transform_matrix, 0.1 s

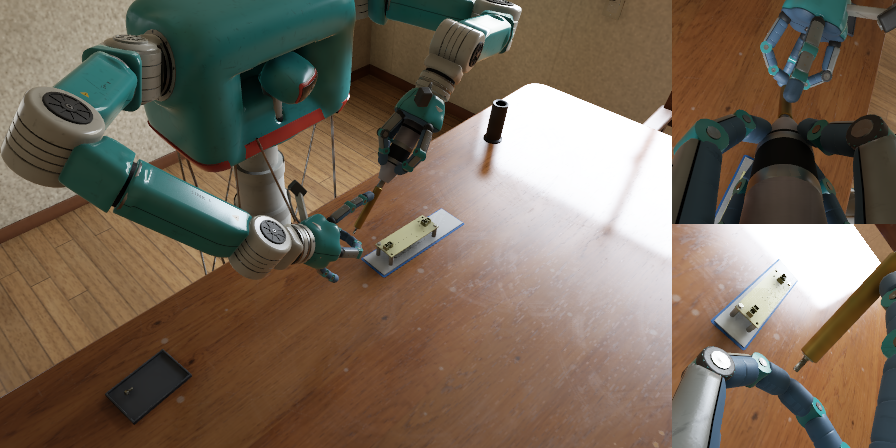R 453 -146 164, 0 87 -50, 100 0 0, 0, tips 0 -5 110, 79 0 120, 0 5 110, -79 0 120. L 451 -49 268, 3 -68 -73, -34 -69 63, 26, tips 0 21 121, 20 0 122, 0 -19 122, -19 0 122. Base. Camera 917 -643 816, -52 52 -67, 70 71 1
right matrix: 0.003 1.000 0.001 0.453 0.497 -0.002 0.868 -0.146 0.868 -0.002 -0.497 0.164; gripper: 0.000; thumb: 0.000 -0.005 0.110; index: 0.079 0.000 0.120; middle: 0.000 0.005 0.110; ring: -0.079 0.000 0.120
left matrix: 0.939 -0.343 0.029 0.451 -0.233 -0.694 -0.681 -0.049 0.254 0.633 -0.731 0.268; gripper: 0.026; thumb: 0.000 0.021 0.121; index: 0.020 0.000 0.122; middle: 0.000 -0.019 0.122; ring: -0.019 0.000 0.122
base: 0.000 0.000 0.000

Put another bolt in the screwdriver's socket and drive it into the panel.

right matrix: 0.003 1.000 0.001 0.453 0.497 -0.002 0.868 -0.147 0.868 -0.002 -0.497 0.164; thumb: 0.000 -0.002 0.108; index: 0.080 0.000 0.119; middle: 0.000 0.001 0.107; ring: -0.080 0.000 0.120
left matrix: 0.939 -0.343 0.029 0.451 -0.233 -0.694 -0.681 -0.048 0.254 0.633 -0.731 0.270; gripper: 0.011; thumb: 0.000 -0.004 0.105; index: -0.022 0.006 0.082; middle: 0.001 0.018 0.090; ring: 0.022 0.008 0.086
